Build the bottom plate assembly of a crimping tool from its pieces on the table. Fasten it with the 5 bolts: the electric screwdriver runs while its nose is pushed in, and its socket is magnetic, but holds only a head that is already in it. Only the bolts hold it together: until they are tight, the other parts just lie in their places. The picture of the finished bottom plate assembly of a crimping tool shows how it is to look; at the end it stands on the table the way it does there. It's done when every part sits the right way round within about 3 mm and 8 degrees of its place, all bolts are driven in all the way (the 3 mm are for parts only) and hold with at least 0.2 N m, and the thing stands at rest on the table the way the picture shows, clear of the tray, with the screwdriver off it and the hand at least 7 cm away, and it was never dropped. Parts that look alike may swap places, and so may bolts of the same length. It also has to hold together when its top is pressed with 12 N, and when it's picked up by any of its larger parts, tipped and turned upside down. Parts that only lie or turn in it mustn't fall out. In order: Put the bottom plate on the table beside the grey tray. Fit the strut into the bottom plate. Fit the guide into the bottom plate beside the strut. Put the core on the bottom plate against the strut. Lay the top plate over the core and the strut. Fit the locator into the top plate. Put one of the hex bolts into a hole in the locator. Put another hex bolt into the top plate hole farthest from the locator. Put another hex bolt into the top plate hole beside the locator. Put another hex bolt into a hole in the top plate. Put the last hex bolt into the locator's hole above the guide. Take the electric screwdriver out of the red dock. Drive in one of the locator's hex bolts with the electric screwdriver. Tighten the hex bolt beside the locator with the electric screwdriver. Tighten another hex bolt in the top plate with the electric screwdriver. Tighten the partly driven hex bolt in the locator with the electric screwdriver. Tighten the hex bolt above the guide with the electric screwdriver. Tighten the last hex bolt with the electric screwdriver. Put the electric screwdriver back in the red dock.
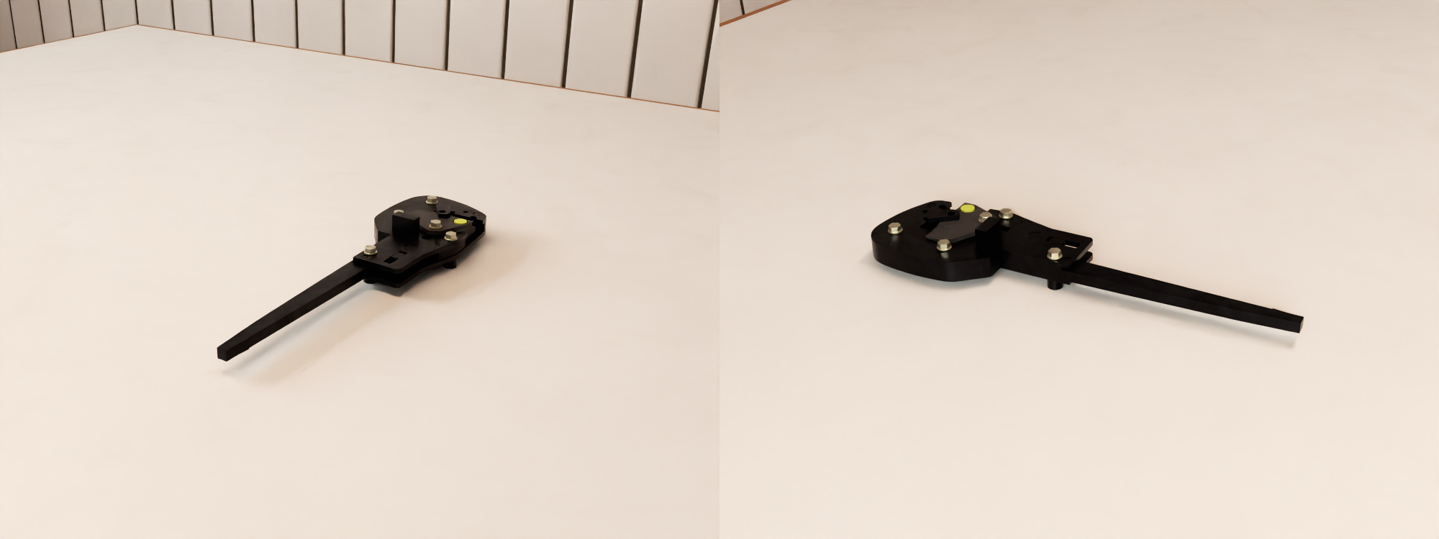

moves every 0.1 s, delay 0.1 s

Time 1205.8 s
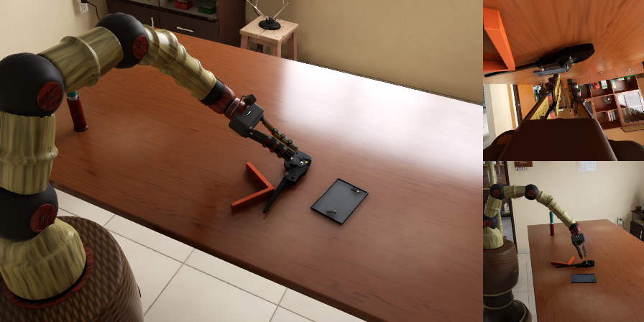C540 R535705503575554460557480580015e440599461

R521503463526512522500
R522501462525514523500
R522500461524515524500
R522500461522516524500
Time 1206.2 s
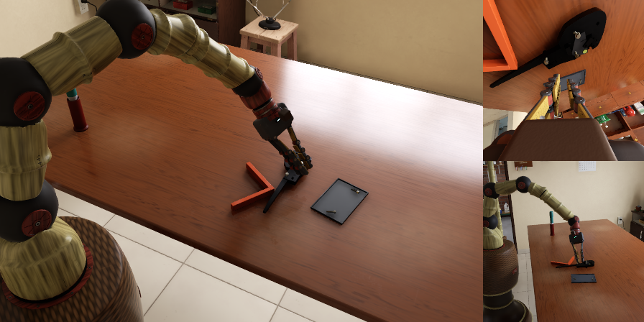C540 R544706488547585475577475559015e450587445

R522500460521517525500
R520502464518516524500
R517502470514514521500
R510504479510510516500
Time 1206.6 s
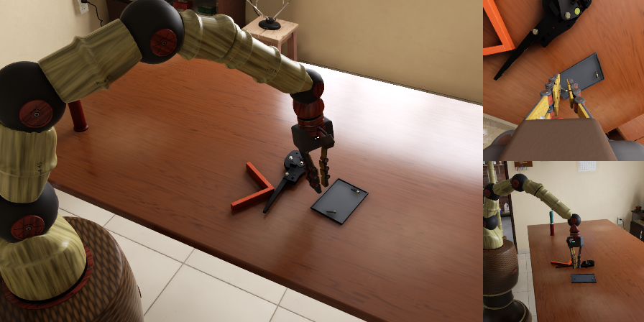C540 R554707472512599494594490533015e465587434

R505503487506506510500
R501501494502503505500
hold
R499499500
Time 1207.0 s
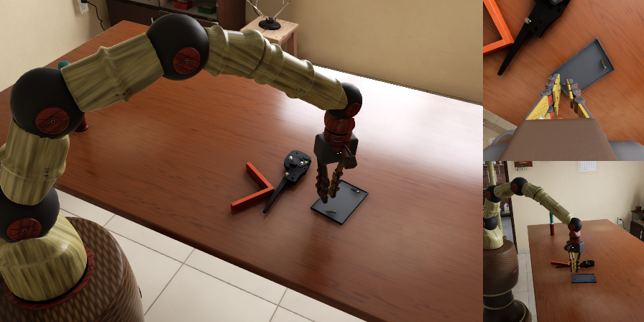C540 R557708468499600501597501525015e471590431

hold
hold
hold
hold
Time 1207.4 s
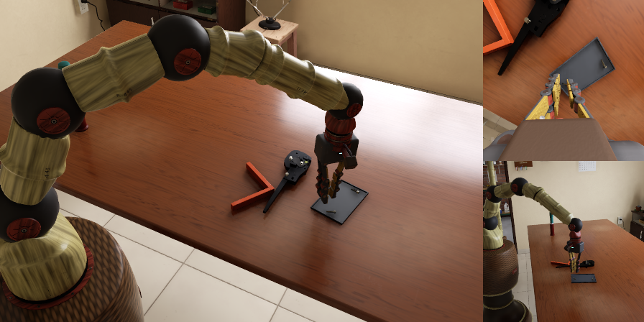C540 R557708468499600501597501525015e471590431

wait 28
R500499498
R500500495
R501503490
R502506485500501500500
R503508483500502500500e506511494
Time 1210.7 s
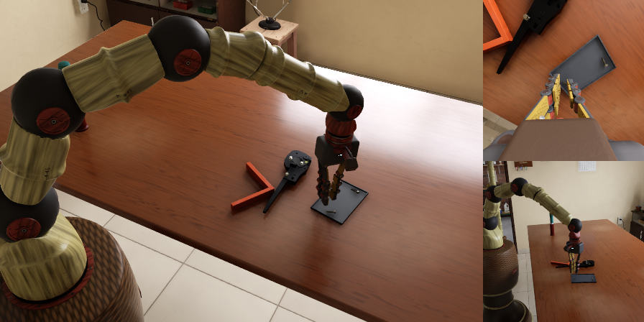C540 R557710465499600501597501525016e472591430

R503509486
R502509490500501500500
R501506495
R500506498
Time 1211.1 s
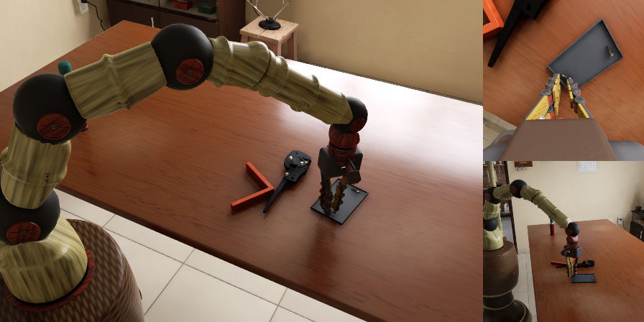C540 R559714460499600501597501523015e473593428

R499504500
R499502500
R499501499
hold
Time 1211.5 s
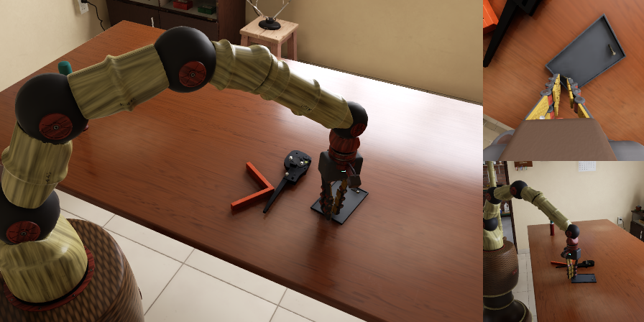C540 R559716460499600501597501523015e473594428

hold
hold
hold
hold
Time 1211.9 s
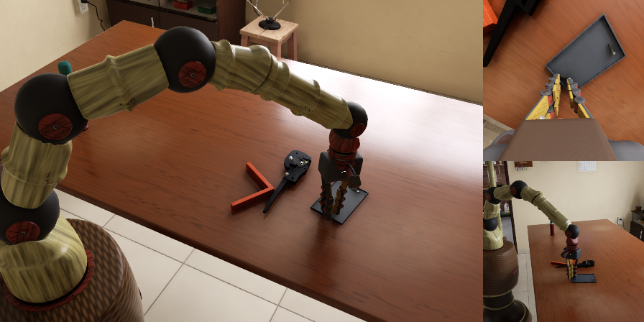C540 R559716460499600501597501523015e473594428

hold
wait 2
R498500500
R498500501
R499501503
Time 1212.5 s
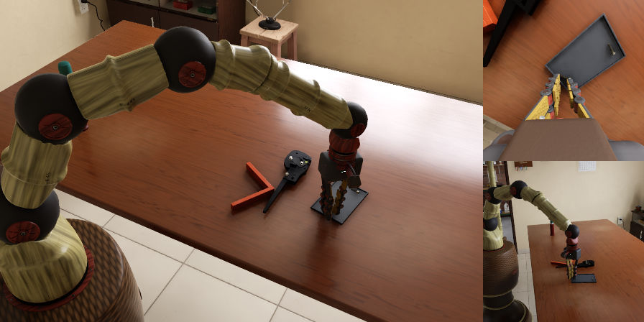C540 R559716460499600501597501523015e473594428

R500501506
R500501508
R500501509
R500501509
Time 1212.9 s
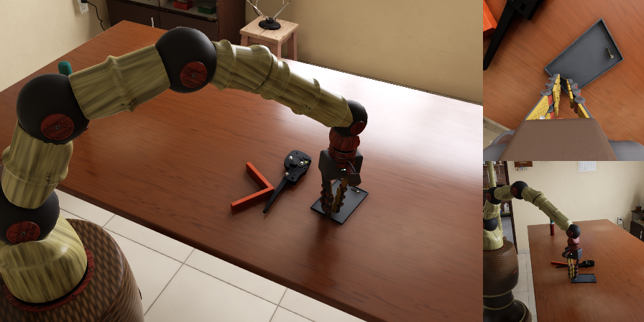C540 R559716463499600501597501523015e474595430

R500500509
R500499509
R500497508
R500494504
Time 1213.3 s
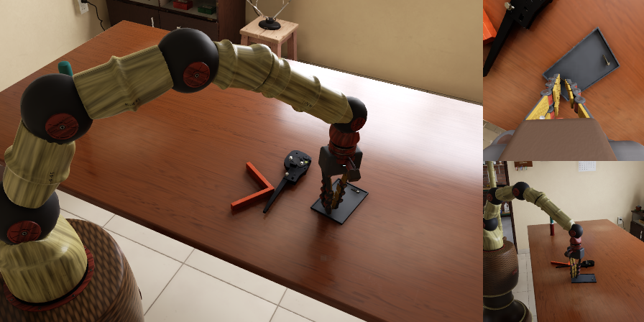C540 R560716466499600501597501523015e474596432

R500489501
R499485500
R499484500
R499486500500498500500
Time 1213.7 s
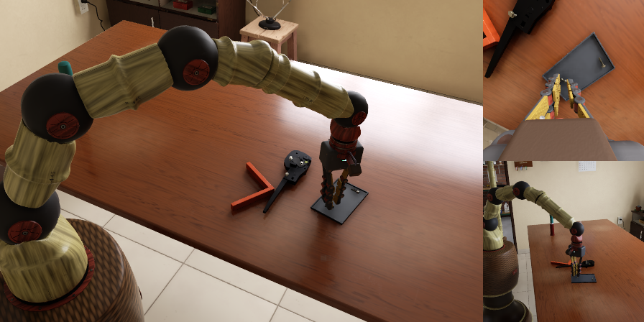C540 R560712467499600501597501523016e473594431

R499487500500494500500
R497491500501484500500
R496495501501475501500
R495498500500469501500
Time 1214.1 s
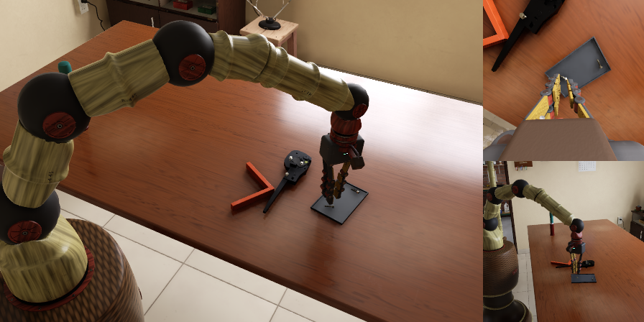C540 R559708468499600501593501538015e472593431

R495498501500467501500
R495498501501466501500
R495498501501465501500
R495498500501465501500
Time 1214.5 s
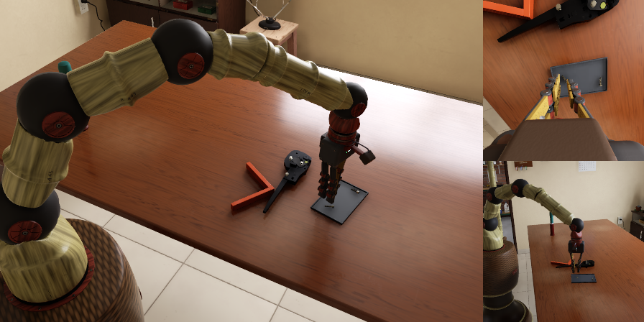C540 R558708468497600501565502576015e472592431

R495498500501467501500
R495498500501473501500
R496499500501480500500
R498499500501489500500
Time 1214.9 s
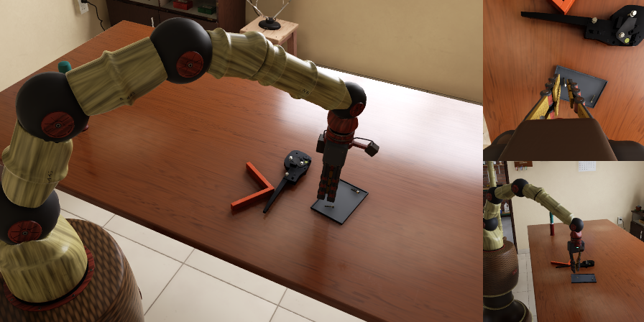C540 R556708469495600500527501596015e471592431

hold
R500498499500499500500
R499498499
hold
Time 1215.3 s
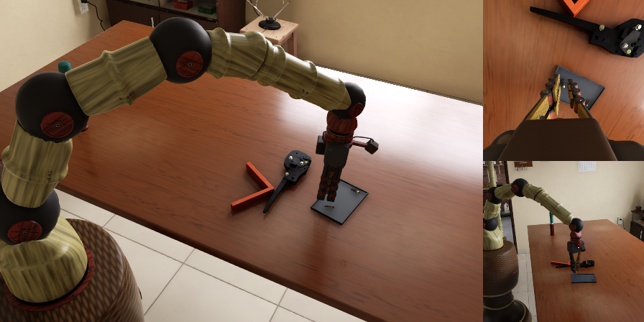C540 R556708469495600501520500598016e471592431

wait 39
R499498500500500500503
R501500499500501500503
R505503498500501500503
R509507497500501500503
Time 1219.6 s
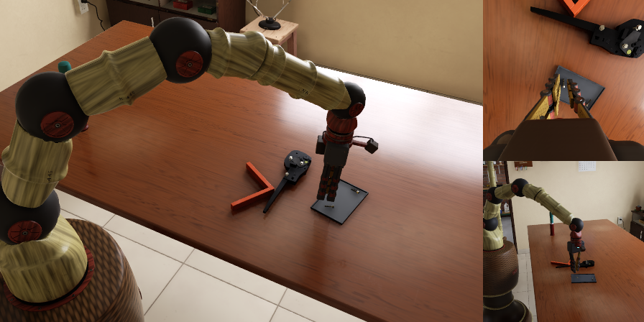C540 R556709469495600500521501598016e472592431

R513511497500501500503
R513513496500501500494
R510513496
R506510497501501499500
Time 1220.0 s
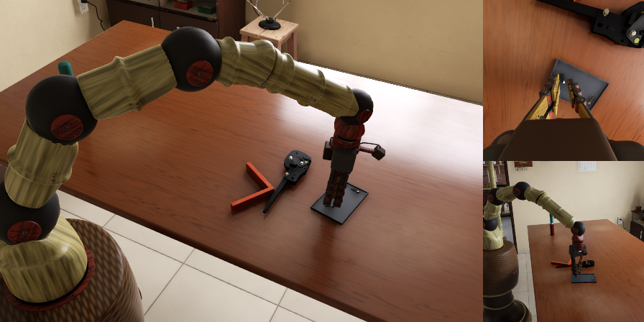C540 R561714468494600500522501598019e477598432

R502507499501501499505
R499505499
R499503500
R499502500
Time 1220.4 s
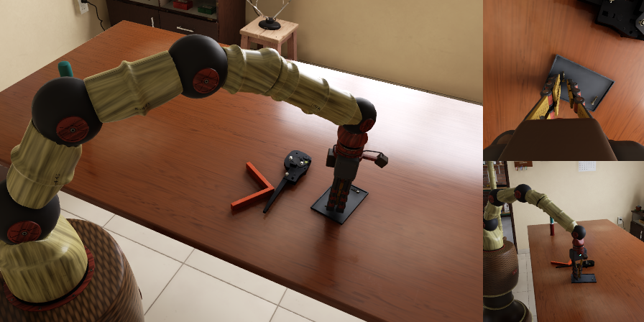C540 R562717467495600501523500597014e478600432

hold
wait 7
R499499500500500500493
hold
hold
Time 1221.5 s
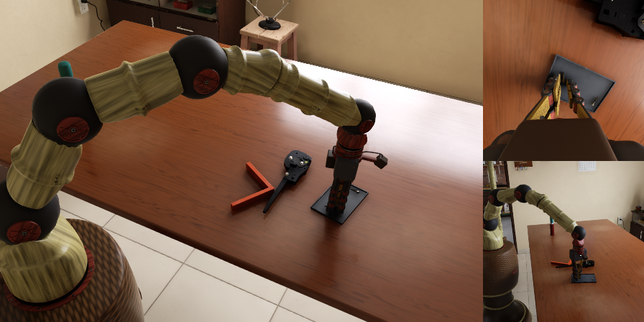C540 R562718467495600501523500597014e478600432

hold
hold
R500499499
hold
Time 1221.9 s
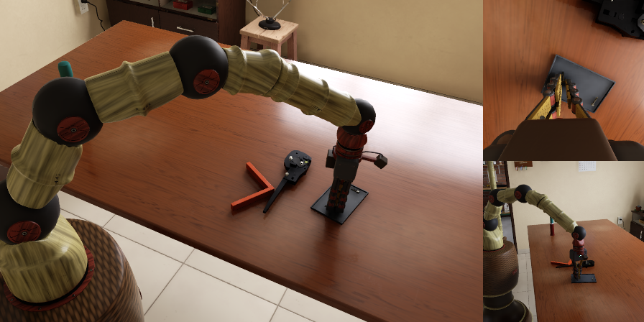C540 R563718468495600501523500597008e478600432

R499499499500500500497
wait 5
R499498500
R499495499
R499490499
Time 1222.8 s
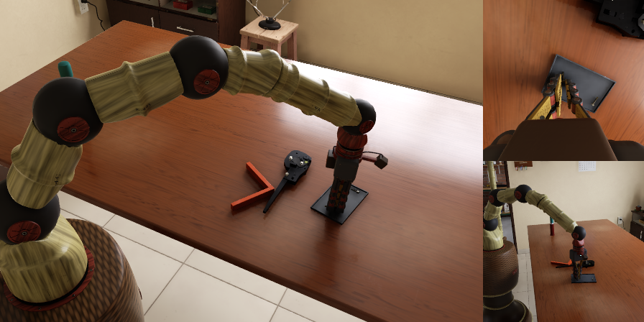C540 R562718467495600501523500597008e478600432

R500485500
R499485500
R499488500
R499492500
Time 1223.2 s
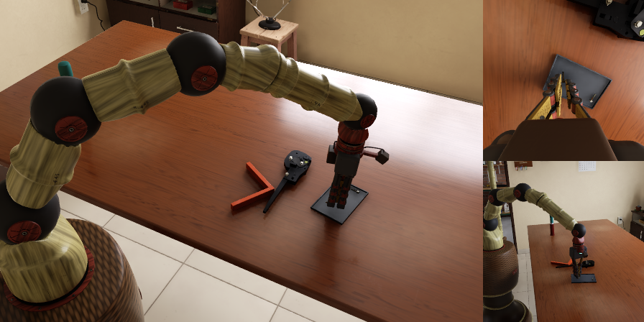C540 R562713467495600501523500597008e477597431

hold
hold
R499499499
hold
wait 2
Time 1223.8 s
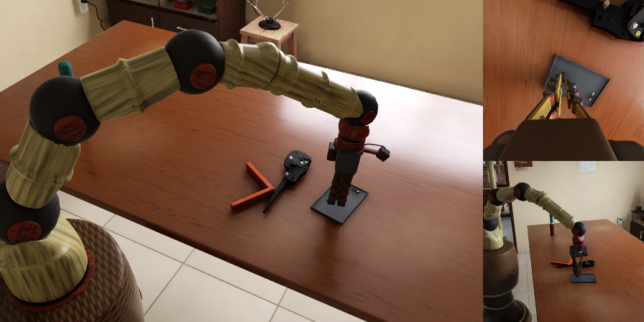C540 R563712467495600501523500597008e477597431

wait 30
R499496499
R499492500
R498487504498501497500
R496483509496502494500
R491482518492504489500
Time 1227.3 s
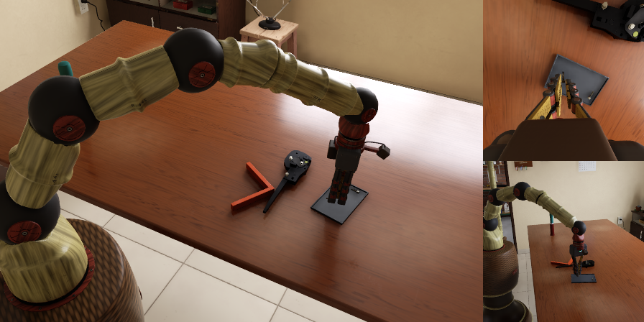C540 R562709468497600499524501597008e474594432

R487483526488506484500
R483486535484508479500
R481488541482509475500
R482493544483509472500
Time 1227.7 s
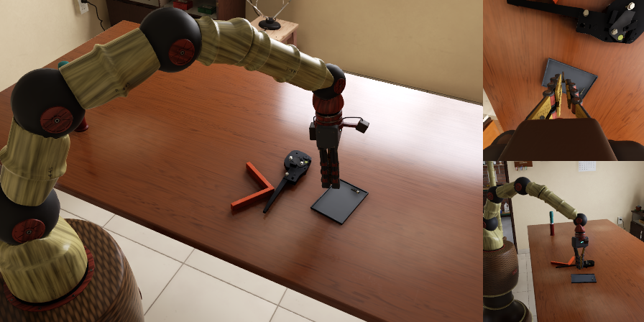C540 R557704480520596481534512593008e461590444

R482497542484509472500e475527546
R482501541485508472500
R481502541485507471500
R482500544485506468500
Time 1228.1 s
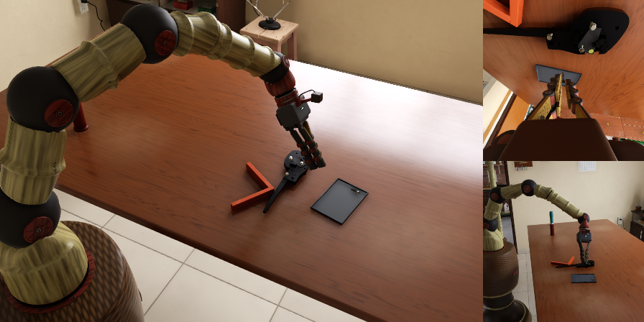C540 R549704498550575456551515585008e452601462

R481503545485506467500
R482505543487505469500
R483505537489503472500
R486506527491502478500
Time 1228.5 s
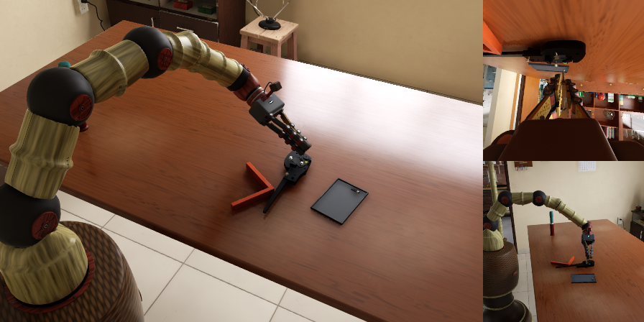C540 R542705516571538440562507578008e446625483

R489508518494501484500e495555522
R494508508497500490500
R497507501
R500500499
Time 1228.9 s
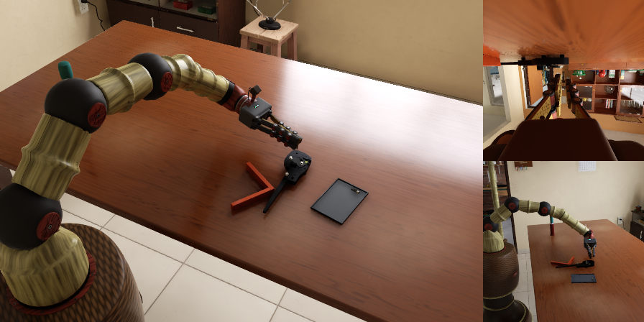C540 R538710523576519437564500577008e444638488

hold
hold
hold
hold
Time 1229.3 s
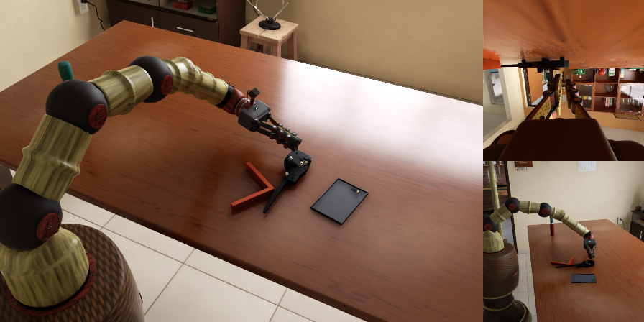C540 R538710524576518437564500577008e444639488

hold
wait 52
R500500498499500500500
R500502497
R500504497
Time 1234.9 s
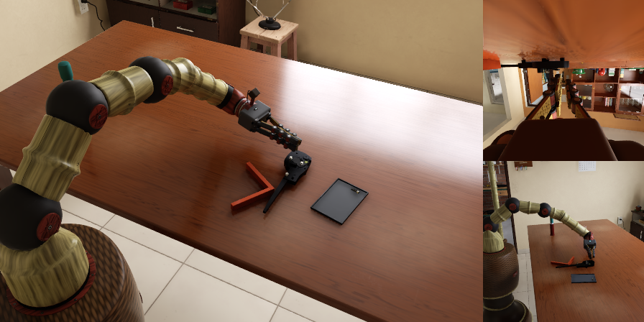C540 R538711523576518437564501577008e445640488

R500502498
R500501498
R500500498
hold
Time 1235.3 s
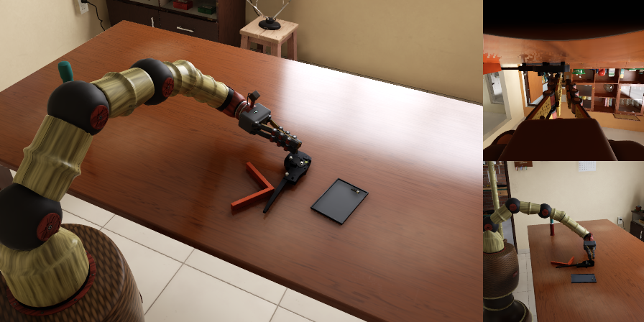C540 R538712523576518437564501577008e445641488

R499500499
R499501499
R499501499
R500500498
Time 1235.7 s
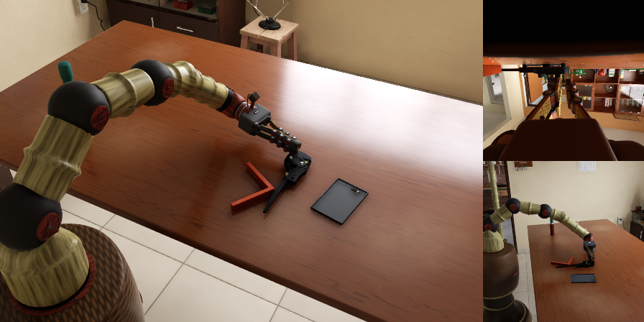C540 R538713523576518437564501577008e445642489

hold
hold
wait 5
R499498499500500500507
hold
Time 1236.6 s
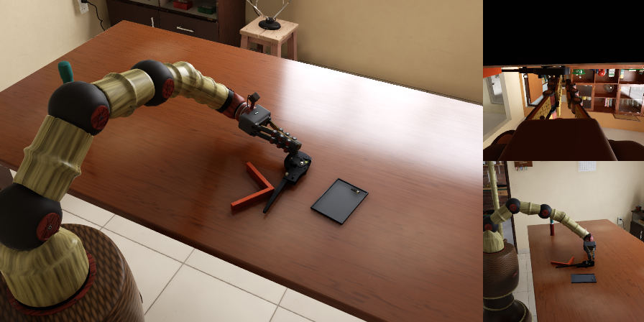C540 R538714523576518437564501577008e445642489

hold
hold
hold
hold
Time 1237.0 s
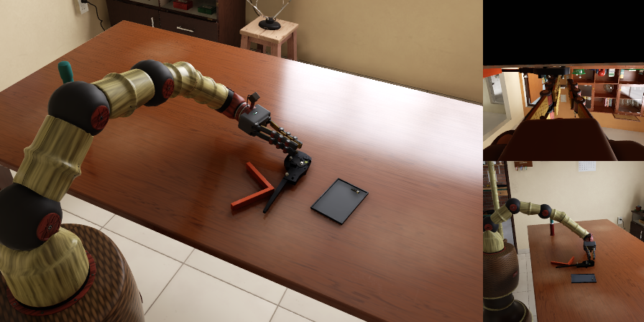C540 R538714523576518437564501577015e445642489

hold
hold
hold
hold
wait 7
